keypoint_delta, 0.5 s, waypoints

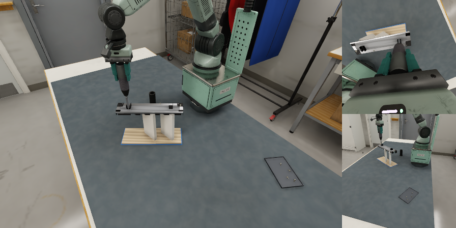R -195 372 672, 0 100 -1, -100 0 -1, 37. Camera 1482, 0 65 76, 100 0 0

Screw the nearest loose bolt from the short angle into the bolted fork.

R501505500462499501535499502
